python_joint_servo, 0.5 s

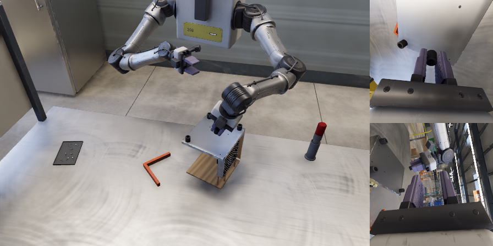R joints 51 20 -66 124 17 -35 130, 430 119 379, 41 91 -1, 0 0 100, 33. L joints 72 42 -63 70 92 -96 22, 619 306 270, -10 -33 -94, 6 94 -33, 19. Torso joints 369. Base. Camera 1382 562 960, -68 -35 -64, -45 89 -1
right.servo_j([0.895, 0.357, -1.144, 2.172, 0.303, -0.612, 2.268])
right.gripper.move(0.033)
left.servo_j([1.264, 0.735, -1.103, 1.228, 1.610, -1.674, 0.387])
left.gripper.move(0.019)
torso.move(0.369)
base.move(0.000, 0.000, 0.000)

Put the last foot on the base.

left.servo_j([1.308, 0.658, -1.232, 1.113, 1.329, -1.634, 0.415])
left.gripper.move(0.000)
